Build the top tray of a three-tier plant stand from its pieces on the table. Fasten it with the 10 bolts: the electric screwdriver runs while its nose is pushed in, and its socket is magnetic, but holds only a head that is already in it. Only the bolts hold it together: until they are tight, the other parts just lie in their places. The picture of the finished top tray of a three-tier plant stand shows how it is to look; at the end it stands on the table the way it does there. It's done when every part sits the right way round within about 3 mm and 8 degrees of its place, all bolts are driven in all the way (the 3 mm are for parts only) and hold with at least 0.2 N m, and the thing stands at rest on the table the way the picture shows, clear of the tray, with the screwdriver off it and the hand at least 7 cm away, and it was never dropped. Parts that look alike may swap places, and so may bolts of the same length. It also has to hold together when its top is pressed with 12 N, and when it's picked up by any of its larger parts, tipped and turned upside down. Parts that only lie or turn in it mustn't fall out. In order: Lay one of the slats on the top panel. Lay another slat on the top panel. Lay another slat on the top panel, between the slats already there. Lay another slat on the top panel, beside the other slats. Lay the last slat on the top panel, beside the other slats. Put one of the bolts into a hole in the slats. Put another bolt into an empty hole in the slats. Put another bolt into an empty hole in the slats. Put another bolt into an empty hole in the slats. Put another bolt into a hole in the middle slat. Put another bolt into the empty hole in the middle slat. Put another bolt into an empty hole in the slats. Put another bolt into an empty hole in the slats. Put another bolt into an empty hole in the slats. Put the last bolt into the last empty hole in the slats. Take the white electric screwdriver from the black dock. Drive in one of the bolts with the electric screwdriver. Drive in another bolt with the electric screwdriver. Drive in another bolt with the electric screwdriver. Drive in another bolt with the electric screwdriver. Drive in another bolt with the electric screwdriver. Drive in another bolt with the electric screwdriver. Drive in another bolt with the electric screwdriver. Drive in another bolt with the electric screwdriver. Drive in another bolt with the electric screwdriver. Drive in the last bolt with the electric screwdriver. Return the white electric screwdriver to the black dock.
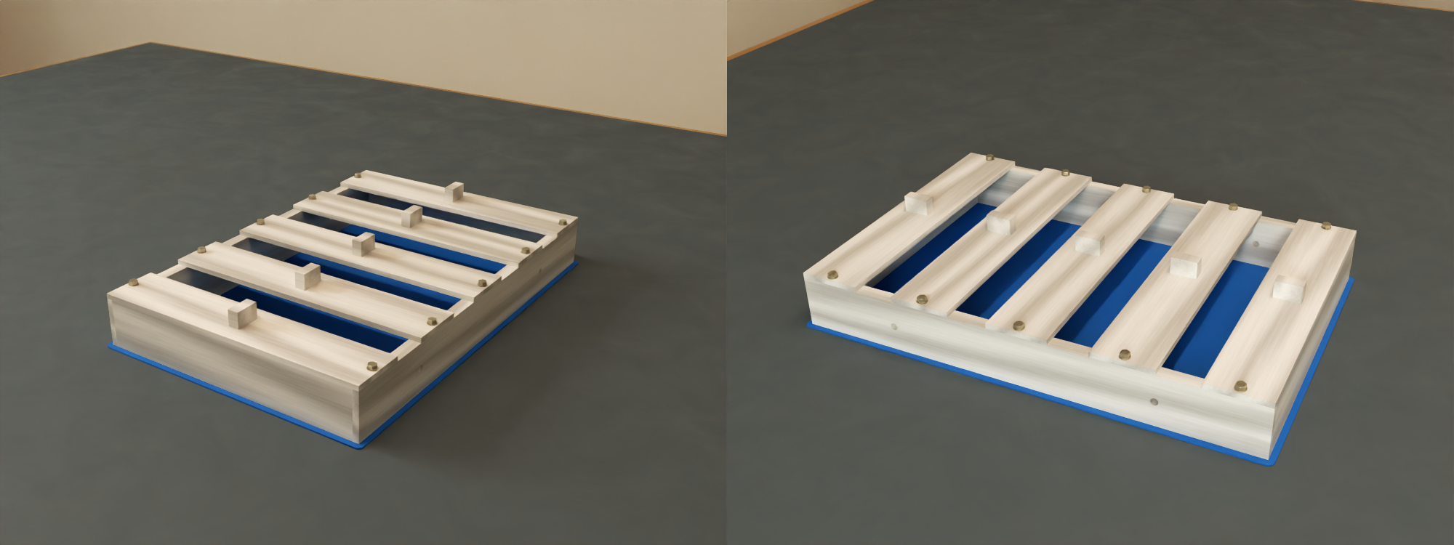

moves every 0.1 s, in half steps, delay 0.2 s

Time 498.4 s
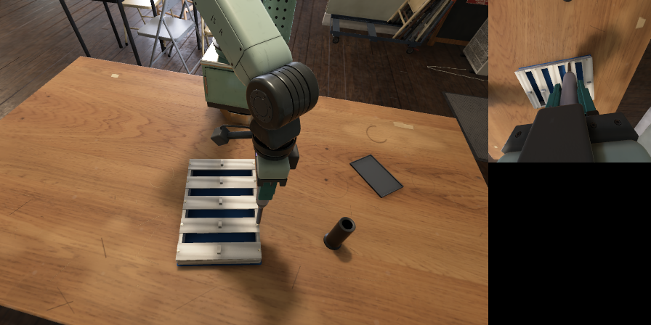C552 R514607319500600499503499400031e474513381

hold
hold
hold
hold
hold
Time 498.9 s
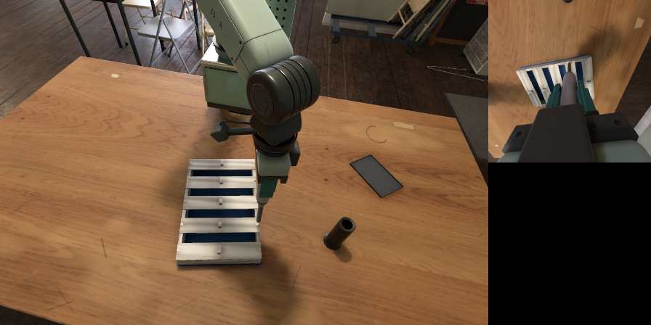C552 R514607319500600499503499400031e474512381

hold
hold
hold
hold
hold
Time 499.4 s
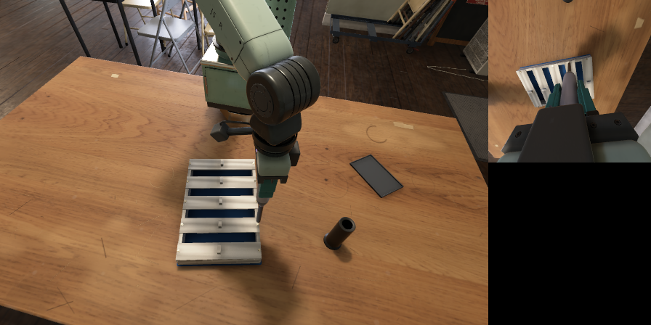C552 R514607319500600499503499400031e474512381

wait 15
R500498506
R500500518
R500502536
R500504554e486476526
R501504562
R501506560
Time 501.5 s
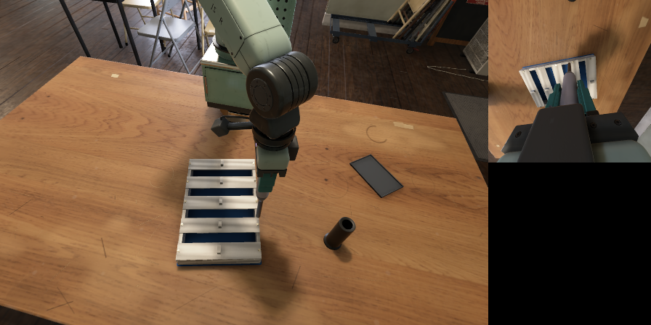C552 R514607326500600499503499400031e472509384

R500502544
R498500530
R500502512
R500504504
R500506500
